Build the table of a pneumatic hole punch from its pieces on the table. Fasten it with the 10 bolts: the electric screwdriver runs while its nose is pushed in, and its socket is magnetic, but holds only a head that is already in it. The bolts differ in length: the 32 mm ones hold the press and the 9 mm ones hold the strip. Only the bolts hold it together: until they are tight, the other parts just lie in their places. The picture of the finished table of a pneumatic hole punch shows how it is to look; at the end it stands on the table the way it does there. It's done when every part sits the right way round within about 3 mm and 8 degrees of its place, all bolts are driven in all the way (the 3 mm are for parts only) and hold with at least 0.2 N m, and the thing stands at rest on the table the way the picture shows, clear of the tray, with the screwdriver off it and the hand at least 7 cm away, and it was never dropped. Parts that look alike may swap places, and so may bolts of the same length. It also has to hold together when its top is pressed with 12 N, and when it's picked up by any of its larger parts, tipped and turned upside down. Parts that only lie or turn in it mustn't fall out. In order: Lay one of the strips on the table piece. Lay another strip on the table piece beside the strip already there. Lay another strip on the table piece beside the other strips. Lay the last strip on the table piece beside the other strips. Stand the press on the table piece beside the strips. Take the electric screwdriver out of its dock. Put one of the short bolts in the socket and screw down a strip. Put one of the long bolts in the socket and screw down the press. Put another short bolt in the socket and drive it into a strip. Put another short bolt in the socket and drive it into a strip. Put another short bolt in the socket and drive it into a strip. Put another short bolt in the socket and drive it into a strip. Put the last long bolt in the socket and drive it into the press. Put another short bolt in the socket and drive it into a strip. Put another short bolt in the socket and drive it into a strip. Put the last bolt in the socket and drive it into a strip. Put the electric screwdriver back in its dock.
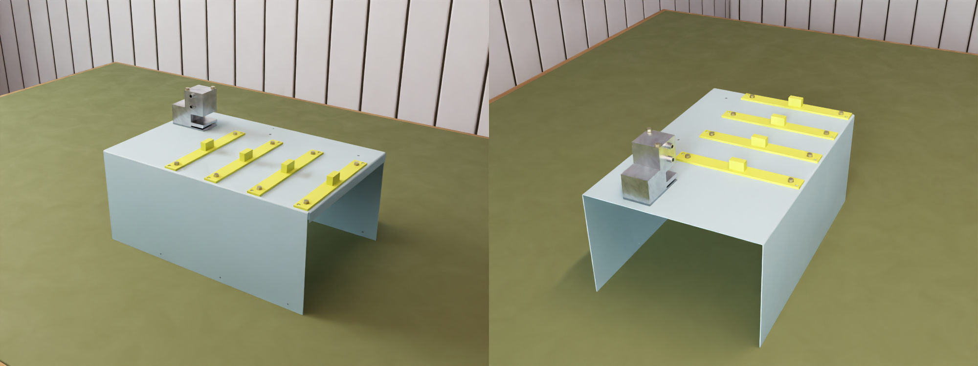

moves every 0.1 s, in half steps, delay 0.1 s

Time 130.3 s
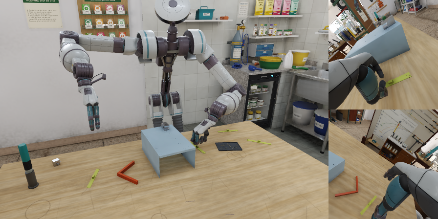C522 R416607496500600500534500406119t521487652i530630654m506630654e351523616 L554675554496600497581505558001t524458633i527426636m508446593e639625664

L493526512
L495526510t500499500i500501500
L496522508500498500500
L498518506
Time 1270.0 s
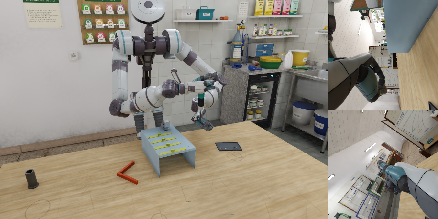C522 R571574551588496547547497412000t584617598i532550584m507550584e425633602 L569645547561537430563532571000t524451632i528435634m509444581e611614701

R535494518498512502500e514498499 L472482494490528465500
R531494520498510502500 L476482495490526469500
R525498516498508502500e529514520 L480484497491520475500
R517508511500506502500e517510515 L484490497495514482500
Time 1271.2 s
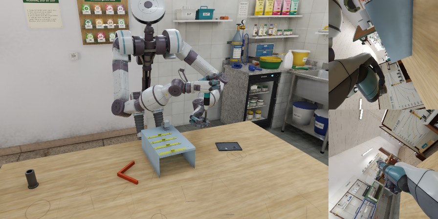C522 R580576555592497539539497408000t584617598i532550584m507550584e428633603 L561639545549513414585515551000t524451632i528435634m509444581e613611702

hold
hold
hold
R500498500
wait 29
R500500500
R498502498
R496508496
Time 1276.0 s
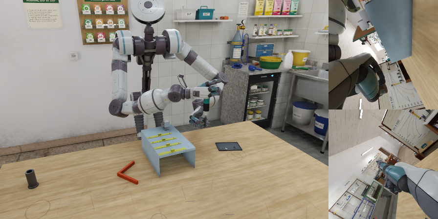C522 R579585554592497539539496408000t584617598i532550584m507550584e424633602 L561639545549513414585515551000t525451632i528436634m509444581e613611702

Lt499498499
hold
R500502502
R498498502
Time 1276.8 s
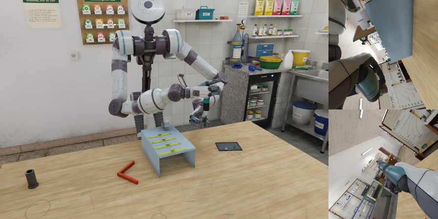C522 R579584554592498539539496408000t584618598i532550584m507550584e424632602 L561639545549513414585515551000t525450632i528436634m509444581e613611701

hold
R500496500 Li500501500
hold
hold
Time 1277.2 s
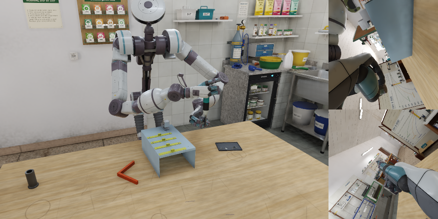C522 R579583553592497539539497408000t584617598i532550584m507550584e424633602 L561639545549513414585515551000t525450632i528436634m509444581e613611701

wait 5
Lt500499500i500500501
L500502500m500501502
L500506500
L500512502m500501503
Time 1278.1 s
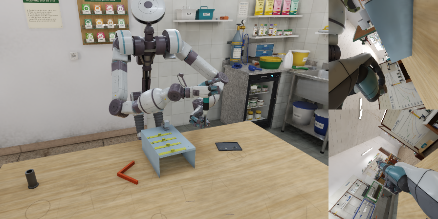C522 R579583553592497539539497408000t584617598i532550584m507550584e424633602 L561639545549513414585515551000t525451633i528436635m509445582e613611701

L500514502m500500503
L500514500
L500510500m500500502
L498506500e500500498
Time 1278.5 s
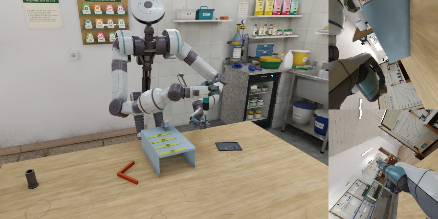C522 R579583553592497539539497408000t584617598i532550584m507550584e424633602 L561642545549513414585515551000t525451633i528436635m509445586e612613702

Lm500500501
Lm500500501
hold
Lm500500501
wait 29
Lt499500500i500499500m500500501
Lt499503500i499495500m500500503
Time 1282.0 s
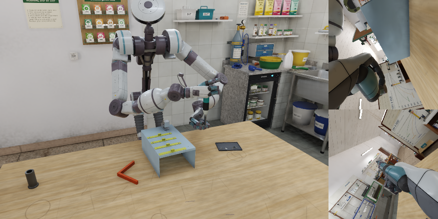C522 R579583553592497539539497408000t584617598i532550584m507550584e424633602 L561642545549513414585515551000t525451633i528436635m509446587e612613702

R500496500 Lt500505500i499493500
Li499494501m500500503
Lm500500503
hold
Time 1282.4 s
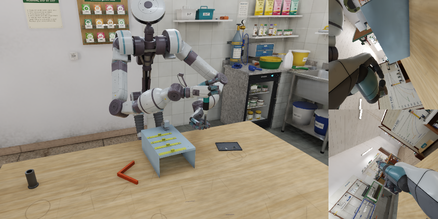C522 R579583553592497539539497408000t584617598i532550584m507550584e424633602 L561642545549513414585515551000t524455633i527429635m509446591e612613702

R500494500
R500488500
R500474500
R500464500
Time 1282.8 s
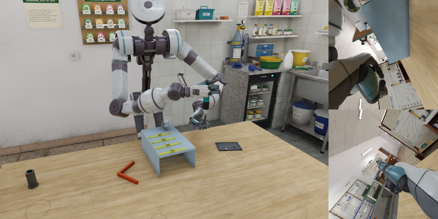C522 R579581553592497539539497408000t584617598i532550584m507550584e425633602 L561642545549513414585515551000t524455633i527428636m509446593e612613702

R496454498
R492452496
R483456489 L504502502500498502500
R475470484e481484481 L506504504502496504500i500499500
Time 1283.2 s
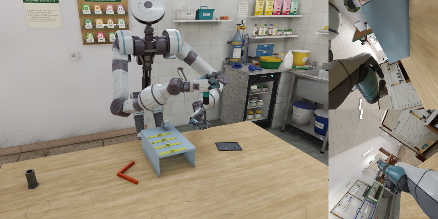C522 R578573552592497539539497408000t584617598i532550584m507550584e427631601 L561642545549513414585515551000t524455633i527428636m509446593e612613702

R461488478 L514506507507492510500t500504501i500496500
R452498473 L519504509511486517500t500508500i499493499
R446506469 L527508512515480525500t500511501i499490499
R444510467e435482480 L533512516516474531500t500511501i499490500
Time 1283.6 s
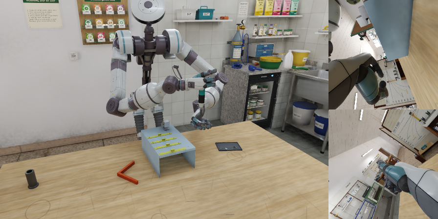C522 R570571548592497539538497408000t584617598i532550584m507550584e421629598 L564644546554522419579520558006t524461633i526422635m509446593e613611702

R444512465 L541512516520470533500t500511501i499489500
R444514463 L543512517522470535500t499511502i498490502
R444514465e435476484 L541512514522470535500t497511507i497490507
R444514467 L541514514522468537500t497511512i497493511
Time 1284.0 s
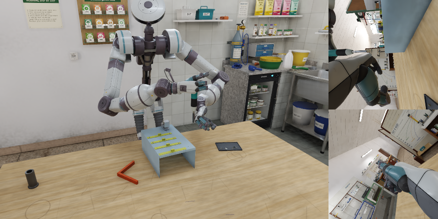C522 R559573540592497539538497408000t584617598i532550584m507550584e409625594 L573647550560546434561527575028t524475635i524408637m509446593e615609702

R444514469 L543514517522468537500t498509513i497490515e513480489
R444514467 L547512517522468537500t500508511i499490512
R444514465 L549512515522470535500t502508506i500493505
R444516465 L547516517522470535500t503511503i501490501
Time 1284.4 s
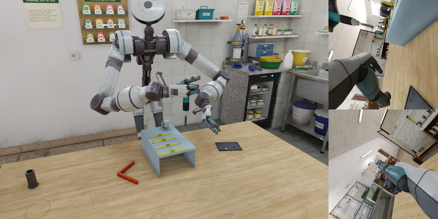C522 R547576534592497539538497408000t584617598i532550584m507550584e397622593 L582651554557570456535528589048t522488651i521394654m509446593e617605700

R444516465 L547514515522470535500t503511501i500489500
R442514465 L547514515522468537500t502512501i500488501
R442514465 L547516515522468537500t497510500i500491501
R444516467e473502512 L549518515522470537500i500495500
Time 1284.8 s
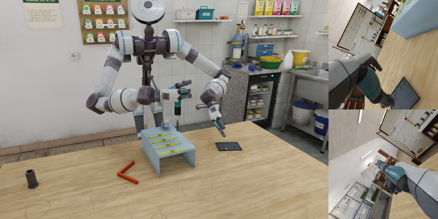C522 R536580526592497539538497408000t584617598i532550584m507550584e390621594 L591656558544588479509519598069t525503654i521380655m509446593e619602699

R446514469 L549516515522470537500
R444514467 L553516517522470537500t499501500
R444516465 L549520519522470535500e509482490
R444516467 L549520517522470533500
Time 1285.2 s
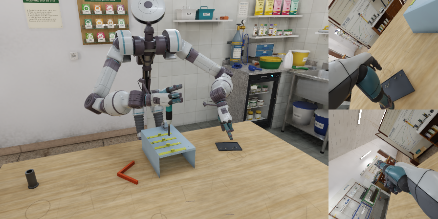C522 R525583520592497539538497408000t584618598i532550584m507550584e385622597 L600660563521598500485503599075t521507653i521377655m509446593e621599698

R448514469 L543522513520474531500
R452518471 L537530512516478527500
R459516474 L529528510511482521500
R469516480e490500505 L522526507507488512500
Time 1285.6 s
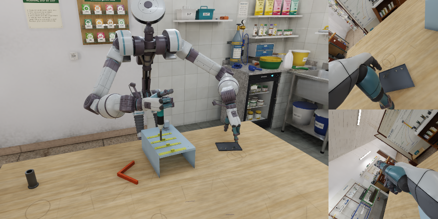C522 R514587513592496539538497408000t584618598i532550584m507550584e383624600 L607665566499599515469486594075t521507653i521377655m509446593e622598696

R481516489 L512522505506494506500
R488512493 L504518502
L500508498
R498500498 L500506500500500500500
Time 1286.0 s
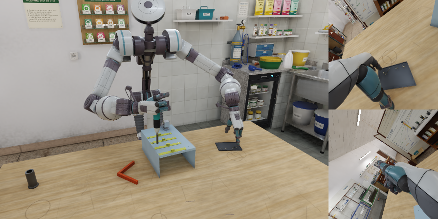C522 R510590511592496539539497408000t584618598i532550584m507550584e382624601 L609670567494598518466481592075t521507653i521377655m509446593e621599695

R500500500 L500502500
hold
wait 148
L498500500
L496502502
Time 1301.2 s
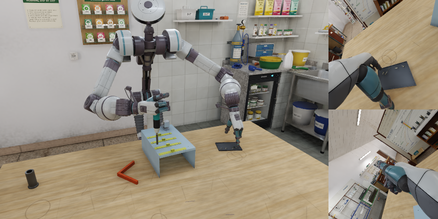C522 R510590511592496539539497408000t584618598i532550584m507550584e383624601 L609670566494598518466481592075t521507653i521377655m509446593e621599695

L492510504
L488516503
L486520503
L488520503
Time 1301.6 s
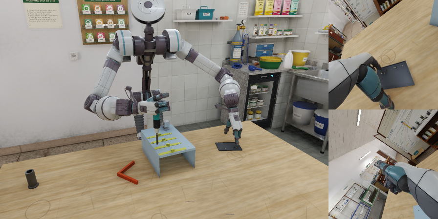C522 R510590511592496539539497408000t584618598i532550584m507550584e383624601 L608672567494598518466481592075t521507653i521377655m509446593e620600695

L494518504
L498512502
L504506504
L508502506
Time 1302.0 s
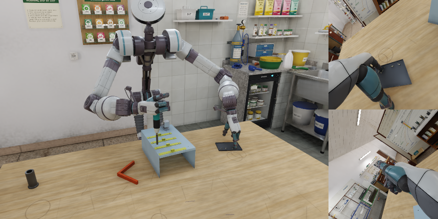C522 R510590511592496539539497408000t584618598i532550584m507550584e383624601 L606675567494598518466481592075t521507653i521377655m509446593e619602695

L510500509
L510498509
L508494508
L508486504
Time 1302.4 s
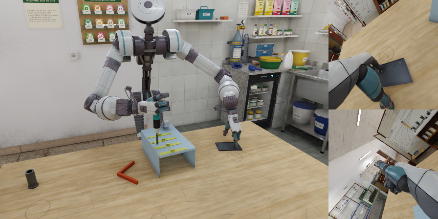C522 R510590511592496539539497408000t584618598i532550584m507550584e383624601 L608675569494598518466481592075t521507653i521377655m509446593e620601696

L510478501
L516472497
L516476495
L514486495
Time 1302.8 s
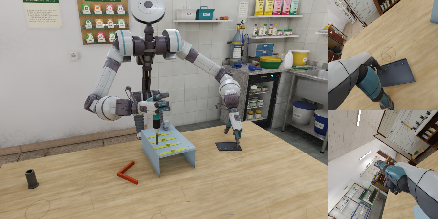C522 R510590511592496539539497408000t584618598i532550584m507550584e383624601 L611671569494598518466481592075t521507653i521377655m509446593e621599697

L508494498
L504498500
hold
hold
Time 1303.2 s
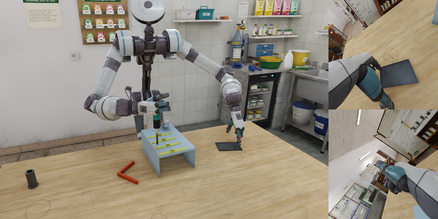C522 R510590511592496539539497408000t584618598i532550584m507550584e383624601 L612670568494598518466481592075t521507653i521377655m509446593e621598697

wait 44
L500498500498498500500
L500498500498496500500
L500496500498494500500t500498500i500504500
L498492500498490498500t500494500i500507500
